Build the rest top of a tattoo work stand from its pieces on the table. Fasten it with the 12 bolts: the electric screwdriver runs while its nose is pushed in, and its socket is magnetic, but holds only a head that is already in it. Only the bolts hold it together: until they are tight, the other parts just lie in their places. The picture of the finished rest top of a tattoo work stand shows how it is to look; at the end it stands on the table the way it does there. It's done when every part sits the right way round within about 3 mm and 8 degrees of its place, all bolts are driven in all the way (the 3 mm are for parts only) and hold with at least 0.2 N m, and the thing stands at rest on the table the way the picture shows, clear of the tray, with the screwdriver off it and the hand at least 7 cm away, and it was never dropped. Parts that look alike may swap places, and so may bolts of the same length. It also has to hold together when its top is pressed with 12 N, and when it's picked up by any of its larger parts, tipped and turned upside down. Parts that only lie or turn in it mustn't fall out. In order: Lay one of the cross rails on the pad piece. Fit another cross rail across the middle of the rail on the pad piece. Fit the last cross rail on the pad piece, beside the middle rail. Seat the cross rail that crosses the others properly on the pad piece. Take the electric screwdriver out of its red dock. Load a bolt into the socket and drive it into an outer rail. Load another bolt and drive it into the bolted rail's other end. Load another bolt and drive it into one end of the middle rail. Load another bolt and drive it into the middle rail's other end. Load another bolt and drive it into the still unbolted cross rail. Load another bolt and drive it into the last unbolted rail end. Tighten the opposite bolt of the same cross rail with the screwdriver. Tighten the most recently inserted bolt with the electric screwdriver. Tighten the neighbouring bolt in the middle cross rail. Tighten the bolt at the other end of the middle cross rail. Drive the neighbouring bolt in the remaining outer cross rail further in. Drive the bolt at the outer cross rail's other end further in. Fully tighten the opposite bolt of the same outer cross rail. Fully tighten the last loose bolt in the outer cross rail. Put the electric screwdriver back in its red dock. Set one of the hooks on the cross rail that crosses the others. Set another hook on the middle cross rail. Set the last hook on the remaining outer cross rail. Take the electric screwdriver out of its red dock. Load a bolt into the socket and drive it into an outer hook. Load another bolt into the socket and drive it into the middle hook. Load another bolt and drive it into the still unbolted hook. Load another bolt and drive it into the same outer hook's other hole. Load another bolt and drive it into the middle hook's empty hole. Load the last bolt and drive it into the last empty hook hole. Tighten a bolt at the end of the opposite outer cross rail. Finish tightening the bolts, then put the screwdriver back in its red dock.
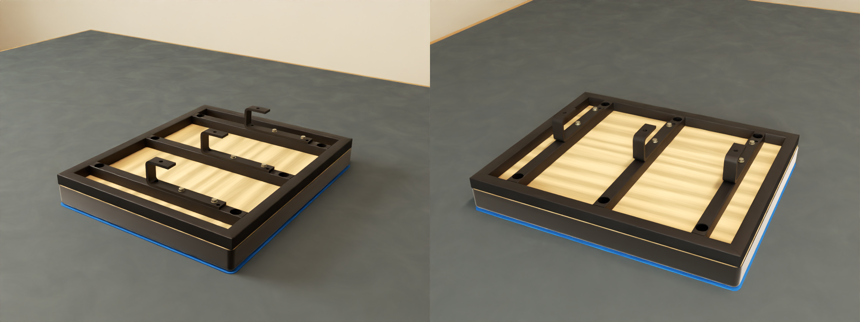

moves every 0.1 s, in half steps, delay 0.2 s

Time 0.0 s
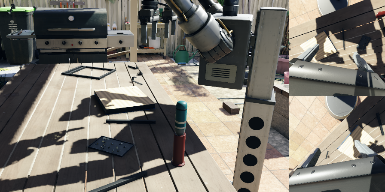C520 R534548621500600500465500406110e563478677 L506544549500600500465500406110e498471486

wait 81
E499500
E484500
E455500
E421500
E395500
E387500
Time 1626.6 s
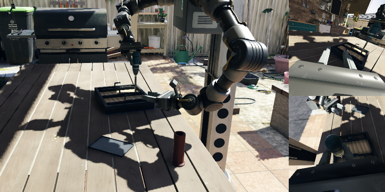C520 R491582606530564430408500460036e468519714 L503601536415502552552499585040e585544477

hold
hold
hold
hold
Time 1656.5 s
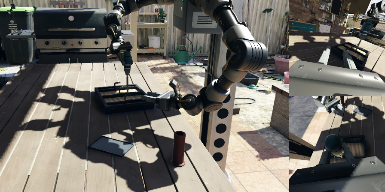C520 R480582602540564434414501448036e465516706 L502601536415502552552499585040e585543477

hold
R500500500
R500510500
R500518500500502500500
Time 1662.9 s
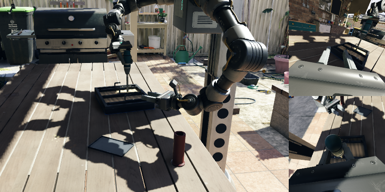C520 R480581602540564435414501449036e465515706 L503601536415502552552499585040e585543477

hold
hold
R500498500500498500500
R500500502500492500500
R502502502500486500500
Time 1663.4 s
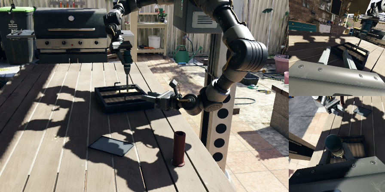C520 R480581602540564435414501449036e465515706 L503601536415502552552499585040e585543477

R502502500500488500500
hold
hold
hold
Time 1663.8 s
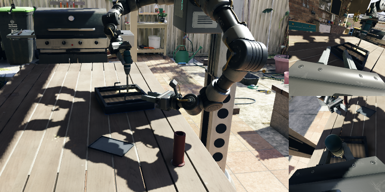C520 R480582602545564438418501443036e464514703 L502601536415502552552499585040e585543477

hold
R500500502
R500510500
R500520500
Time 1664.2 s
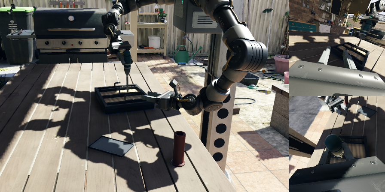C520 R480582602545564438418501443036e464514703 L503601536415502552552499585040e585543477

R500508500498502500500
R500492500
R500486500
R500490500500502500500
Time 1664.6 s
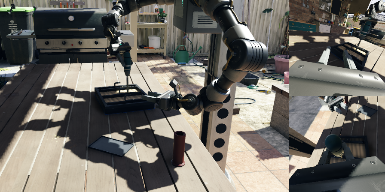C520 R480583602544564437418501443036e464515703 L503601536415502552552499585040e585543477

R500494500
hold
hold
hold
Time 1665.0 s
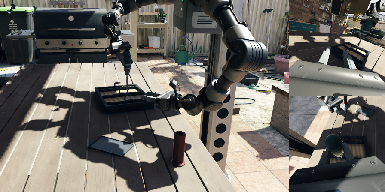C520 R480582602544564437417501444036e464515704 L502601536415502552552499585040e585543477

hold
hold
R500510500500502500500
R500520500
R500508502500502500500
